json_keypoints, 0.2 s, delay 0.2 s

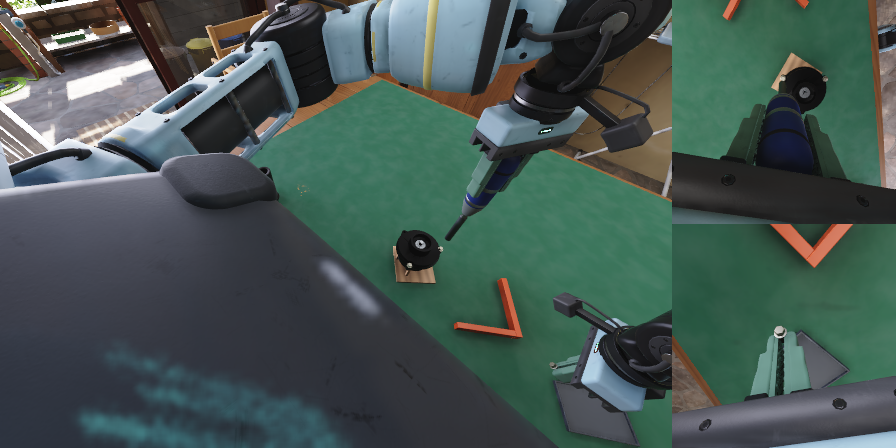R 451 -209 83, -1 -8 -100, 100 0 -1, 4. L 513 69 293, -3 -5 -100, -87 49 0, 37. Head 45 55. Camera 154 51 567, 41 41 -82, 71 -71 0
{"right": {"points": [452.3, -199.0, 202.8, 439.6, -209.0, 83.3, 463.3, -209.0, 83.1]}, "left": {"points": [516.6, 75.3, 412.4, 488.4, 82.8, 292.6, 537.7, 54.8, 292.6]}, "head": [0.784, 0.959]}

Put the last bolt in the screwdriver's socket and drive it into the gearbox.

{"right": {"points": [463.3, -136.1, 231.2, 452.5, -125.3, 111.7, 472.5, -125.4, 111.6]}, "left": {"points": [505.4, 128.5, 419.5, 483.2, 110.1, 300.7, 521.1, 83.5, 306.9]}}
